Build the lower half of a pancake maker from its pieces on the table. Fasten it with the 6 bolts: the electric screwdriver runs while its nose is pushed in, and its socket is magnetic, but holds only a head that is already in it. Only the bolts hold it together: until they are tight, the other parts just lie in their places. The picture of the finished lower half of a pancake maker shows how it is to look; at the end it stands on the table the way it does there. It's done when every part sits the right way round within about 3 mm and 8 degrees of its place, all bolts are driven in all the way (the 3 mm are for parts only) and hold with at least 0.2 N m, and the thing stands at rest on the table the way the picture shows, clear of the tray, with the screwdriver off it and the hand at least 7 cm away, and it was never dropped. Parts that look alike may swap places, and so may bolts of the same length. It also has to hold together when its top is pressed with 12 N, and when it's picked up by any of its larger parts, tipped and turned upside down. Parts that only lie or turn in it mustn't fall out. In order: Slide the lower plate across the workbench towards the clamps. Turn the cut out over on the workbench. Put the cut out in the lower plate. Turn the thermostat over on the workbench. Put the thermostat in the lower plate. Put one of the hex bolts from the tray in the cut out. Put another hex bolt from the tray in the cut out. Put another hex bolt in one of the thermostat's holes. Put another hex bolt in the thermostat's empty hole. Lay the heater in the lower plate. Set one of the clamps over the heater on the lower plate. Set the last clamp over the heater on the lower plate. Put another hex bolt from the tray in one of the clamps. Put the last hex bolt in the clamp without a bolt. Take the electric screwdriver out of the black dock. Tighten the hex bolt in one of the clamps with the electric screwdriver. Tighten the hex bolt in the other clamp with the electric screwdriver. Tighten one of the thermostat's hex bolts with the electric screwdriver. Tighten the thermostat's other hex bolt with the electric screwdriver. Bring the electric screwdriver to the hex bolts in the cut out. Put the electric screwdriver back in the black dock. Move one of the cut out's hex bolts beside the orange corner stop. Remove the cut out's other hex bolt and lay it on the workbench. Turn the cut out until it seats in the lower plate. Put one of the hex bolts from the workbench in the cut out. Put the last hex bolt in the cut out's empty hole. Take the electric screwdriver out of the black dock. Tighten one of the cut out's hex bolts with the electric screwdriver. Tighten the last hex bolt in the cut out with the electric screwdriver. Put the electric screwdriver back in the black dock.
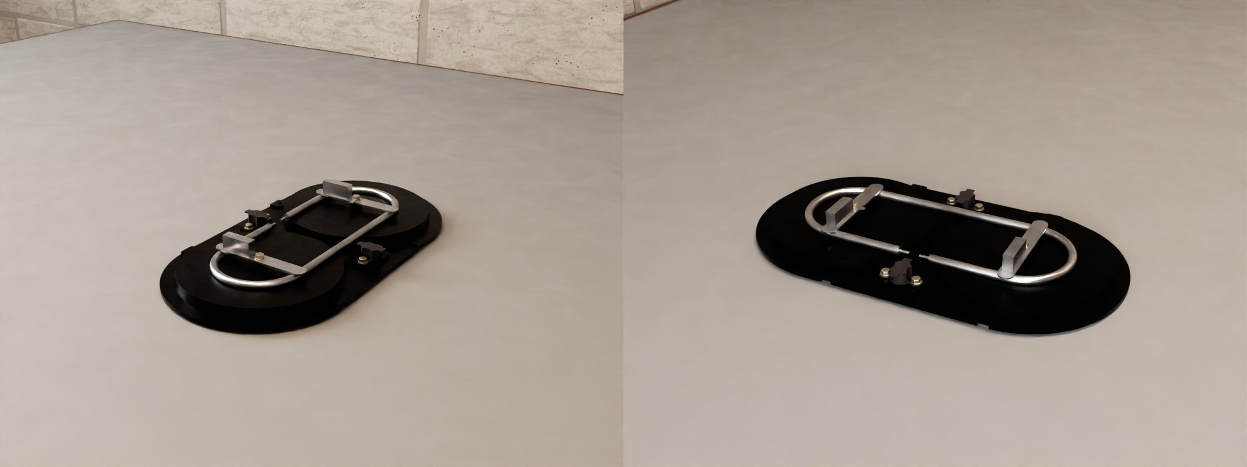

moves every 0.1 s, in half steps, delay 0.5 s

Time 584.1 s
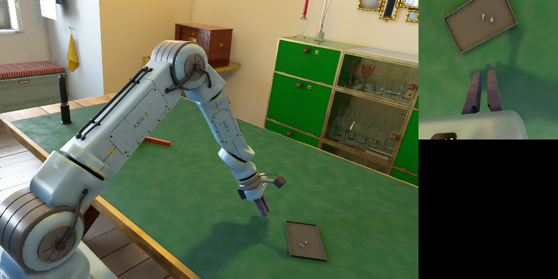C524 R556644444551583480464500407012e487537426

R509524493487500468500e441570598
R500522500485500468500
R498520502487500468500
R498516504491498475500
R498510504494498483500
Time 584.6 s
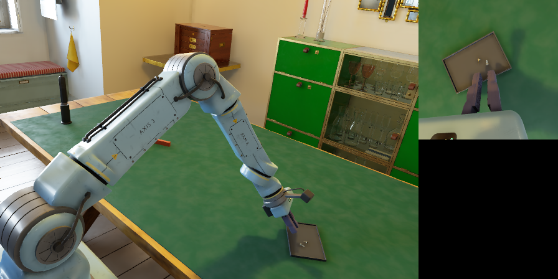C524 R573647430563574475462500407012e491546431

R500506500495500489500
hold
hold
hold
hold
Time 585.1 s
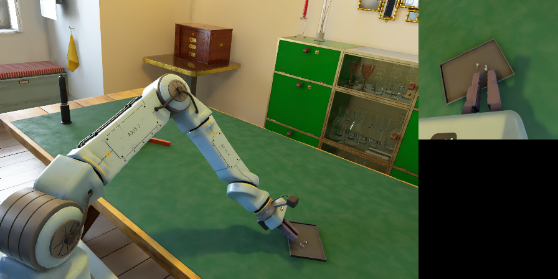C524 R574651430578554469463500407012e478564449

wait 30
R504502498
R510506497
R513508495500502500500
R513508493
R513506495
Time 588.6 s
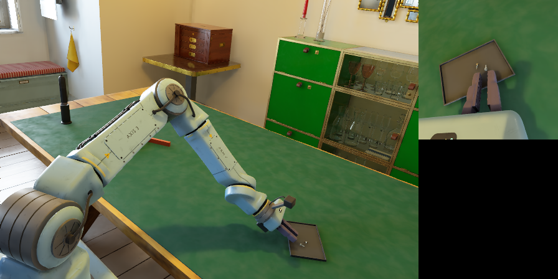C524 R574652430579552468463500407012e477566450

R511506495
R508506497
R506506499
R504506500502502500500
R502504500
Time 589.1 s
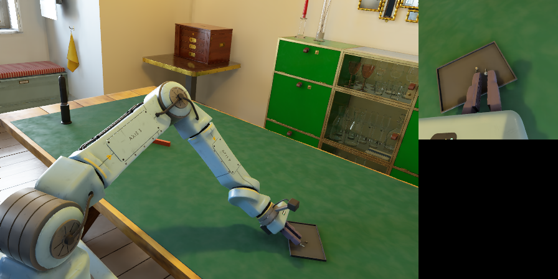C524 R576653429579552468462500408012e479568450

R502504498500500500500
hold
hold
hold
hold
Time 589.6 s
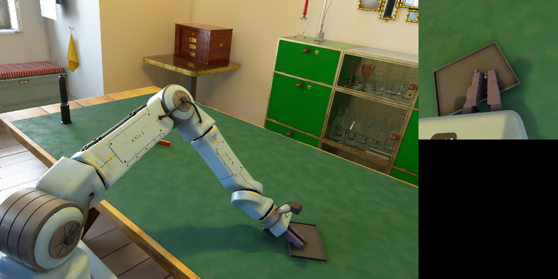C524 R578655428579552467461501408012e482569449

hold
hold
R502500498
hold
hold
R502502500
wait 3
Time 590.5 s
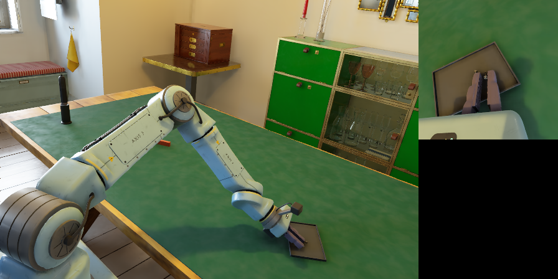C524 R579655428579552467461500408012e482570449

R500500500500500500488
hold
hold
hold
hold
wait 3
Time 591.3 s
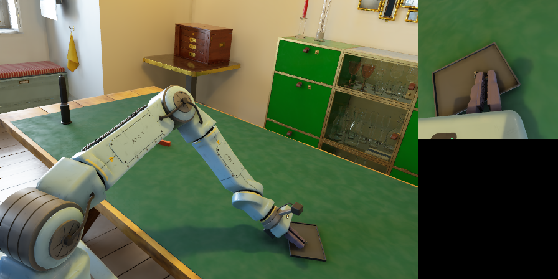C524 R579655428579552467461501408007e482570449

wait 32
R500498500502500504500
R500494500503500506500
R500488500505500513500
R500482500508500521500
R502476498511500525500
R500470498513500530500
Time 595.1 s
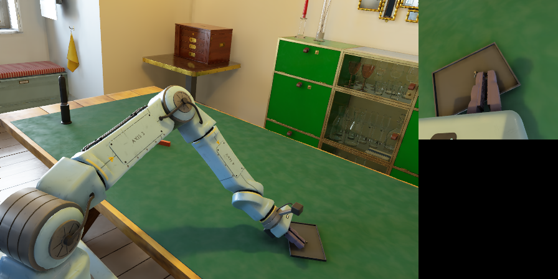C524 R579655428578553468461500408006e482569449

R500470500513500530500
R502472500513500528500
R500480502510500521500
R500486500506500515500
R500494502503500508500
